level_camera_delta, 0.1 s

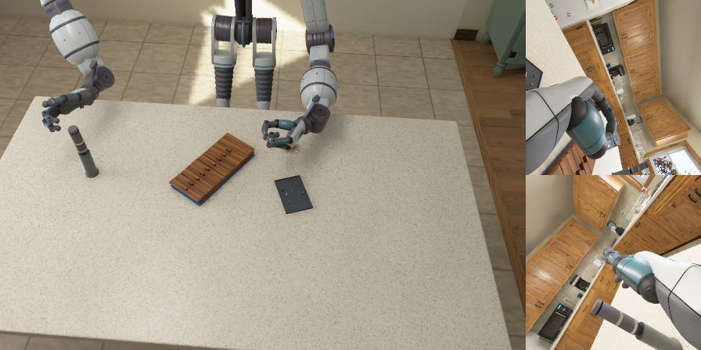R -628 1163 1166, 33 0 -95, -95 0 -33, 0, tips 83 118 98, 33 101 129, 7 105 137. L 4 1194 1165, -97 -24 -7, -5 -7 100, 0, tips 24 -49 133, 28 -64 135, 9 -54 86. Base. Camera 1376, 1 77 63, 100 -1 0

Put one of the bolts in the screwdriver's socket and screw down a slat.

R512500473500500500500t499500500i500500500m500500500 L500500500t500499499i500501499m500500500 B500500500
